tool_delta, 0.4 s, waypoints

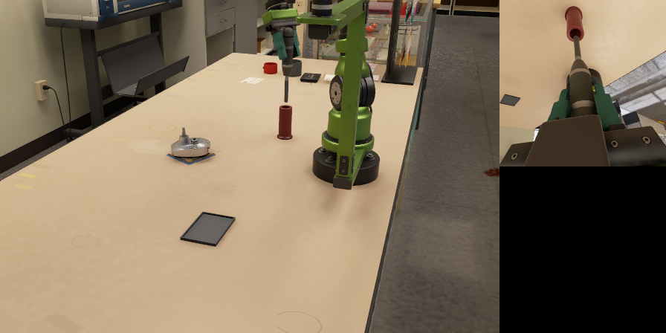R 113 320 1495, 24 90 -37, 84 0 54, 36. Camera 576, 0 41 91, 100 0 0

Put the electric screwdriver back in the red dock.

R505500511500500500492
